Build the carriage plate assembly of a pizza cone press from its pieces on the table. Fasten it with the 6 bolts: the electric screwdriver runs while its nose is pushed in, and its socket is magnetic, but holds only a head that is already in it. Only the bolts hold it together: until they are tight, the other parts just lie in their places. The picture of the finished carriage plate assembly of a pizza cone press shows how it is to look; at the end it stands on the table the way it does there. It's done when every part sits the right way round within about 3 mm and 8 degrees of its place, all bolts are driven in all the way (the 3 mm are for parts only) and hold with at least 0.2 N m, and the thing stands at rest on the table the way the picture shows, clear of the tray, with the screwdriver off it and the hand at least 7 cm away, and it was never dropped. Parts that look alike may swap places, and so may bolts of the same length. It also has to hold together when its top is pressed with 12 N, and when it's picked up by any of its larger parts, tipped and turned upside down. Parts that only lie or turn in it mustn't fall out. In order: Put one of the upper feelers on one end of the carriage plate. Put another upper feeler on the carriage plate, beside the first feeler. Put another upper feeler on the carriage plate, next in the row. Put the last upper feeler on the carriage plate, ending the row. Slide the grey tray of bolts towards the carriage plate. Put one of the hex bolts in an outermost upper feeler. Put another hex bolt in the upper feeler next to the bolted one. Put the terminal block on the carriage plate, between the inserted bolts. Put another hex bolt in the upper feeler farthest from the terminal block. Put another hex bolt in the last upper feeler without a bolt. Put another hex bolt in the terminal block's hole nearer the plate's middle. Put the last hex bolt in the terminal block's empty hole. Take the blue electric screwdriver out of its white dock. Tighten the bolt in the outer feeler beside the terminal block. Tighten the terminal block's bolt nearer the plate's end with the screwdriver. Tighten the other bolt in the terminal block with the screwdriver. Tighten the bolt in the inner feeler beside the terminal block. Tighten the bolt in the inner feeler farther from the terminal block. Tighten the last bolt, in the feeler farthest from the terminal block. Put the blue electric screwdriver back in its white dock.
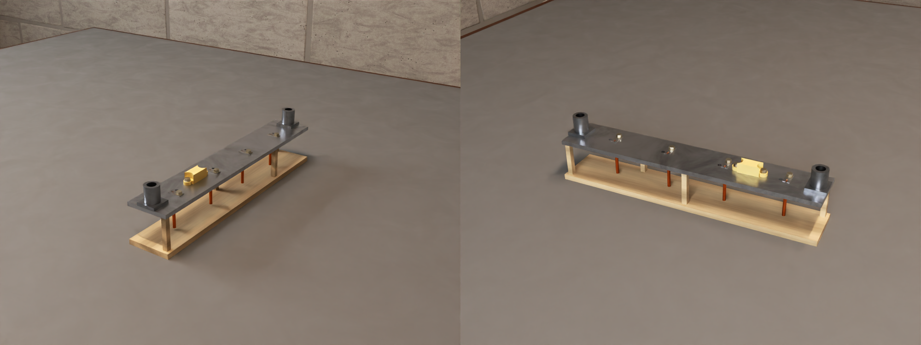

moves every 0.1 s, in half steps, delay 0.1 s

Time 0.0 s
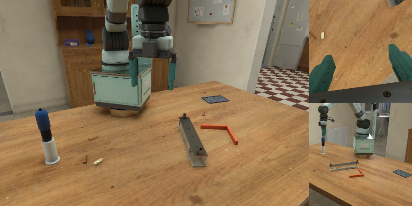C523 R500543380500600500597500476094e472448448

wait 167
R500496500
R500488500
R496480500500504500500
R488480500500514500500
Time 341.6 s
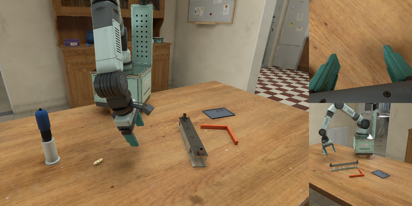C523 R483596397523593528476533409077e464471423

R424516463480534530500
R425520466481532526500
R429522471481530521500
R436526475483526518500
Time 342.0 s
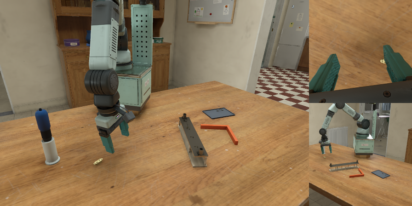C523 R467599390508599510449513415077e467471424

R445528480486520513500
R456530484489516507500
R468532488493510505500
R483530493
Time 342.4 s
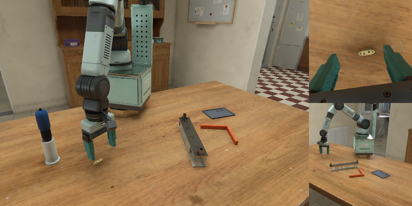C523 R456606386501600501437501423077e465475421

R494524499
R499512502
hold
hold
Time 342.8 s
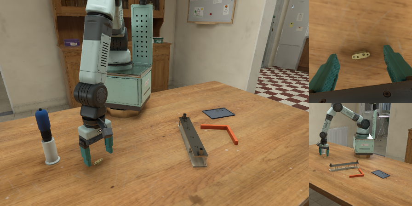C523 R455610386500600500436500423077e464477420

R500500500
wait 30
R500502500500500500467
hold
R500504500
R502508501500498500500
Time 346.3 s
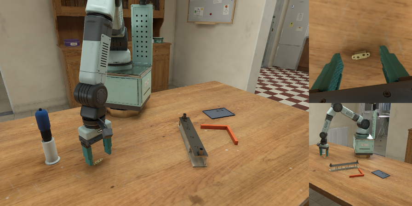C523 R455610386500600500436500423050e464477419

R501512503500496500500
R501512503
R500512500500498500500
R500510500500498500500
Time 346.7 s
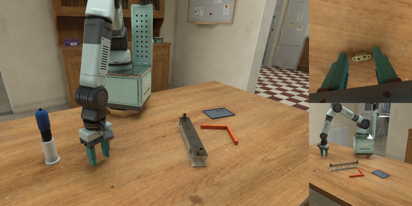C523 R455613386500600500438500422044e464479418

R500510500
R500512500
R500512500
R500512500
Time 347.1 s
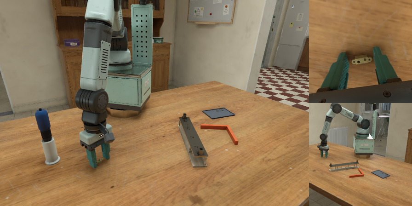C523 R455615386500600500438500421044e463481417

R500510500
R500506500
R500504500
hold
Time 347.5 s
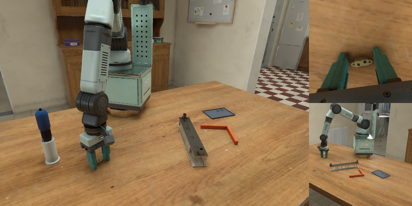C523 R455617386500600500438500421044e463483417

R500502500500500500460
R500500500500500500460
R500500500500500500460
hold
R500500500500498500490
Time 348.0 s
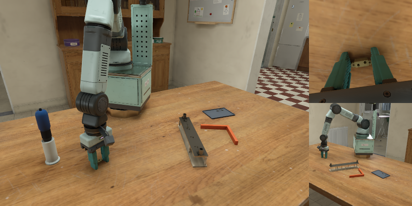C523 R455617386500600500438500421035e463483417

R500500500500498500490
R500500500500500500490
hold
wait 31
R500496500
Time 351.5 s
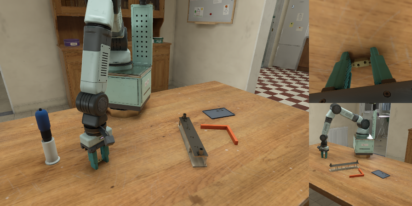C523 R455617386500600500439500421035e463483417

R502486501
R506474501
R516462500503498499500
R533454503507494495500e510468519
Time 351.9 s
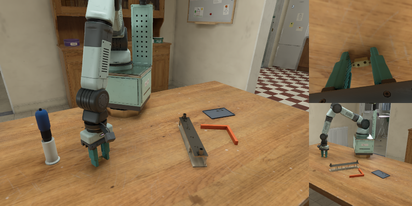C523 R457612386500600500439501421035e465479419

R554452506513486489500
R570458510518480480500
R583466513521476475500
R588470516522472469500
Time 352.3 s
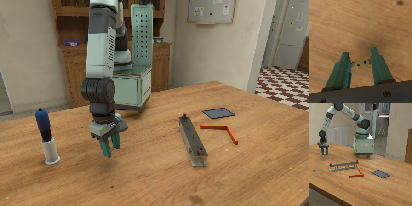C523 R471603388512598513451517414035e465474421

R592474516521470464500
R591478518518470460500
R589484518515472458500
R587486517511472456500
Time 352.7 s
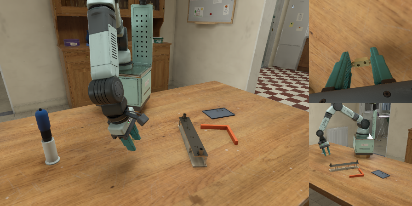C523 R490598392533589531479539410035e460478419

R583488520510474455500
R583488520507476451500
R583490520505476447500
R579492520502478448500
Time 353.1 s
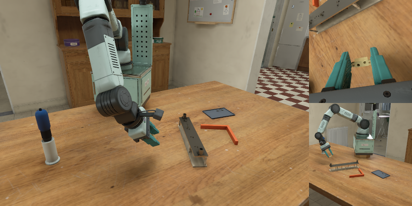C523 R508595396555572543512545411035e453488414

R578492521498480448500
R575494522496484447500
R575498522494486446500
R572500523494488446500
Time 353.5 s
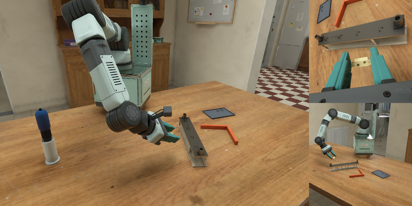C523 R524594400572548550539532414035e447503409

R566502522493490448500
R557504521490492453500
R547508518492496458500
R540514514492498466500
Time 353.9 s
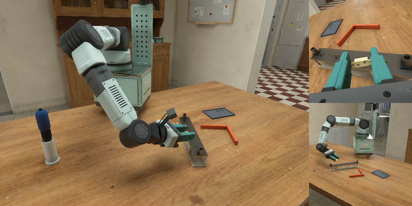C523 R537594404582524553552510415035e445520407

R532520512494498474500
R523520508497498482500
R510520506
R503516502
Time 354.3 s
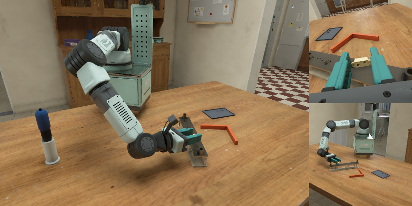C523 R542598406584514553554500416035e447532408

hold
hold
hold
hold
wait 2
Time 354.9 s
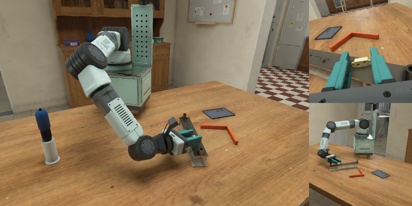C523 R542600406584514553553501415035e447532408

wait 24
R500504500
R499508502498500499500
R499508502
R500506500
R500504500
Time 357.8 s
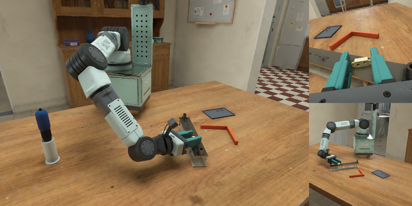C523 R542601406584514553553500415035e447533408

R500504500
hold
R500500500
hold
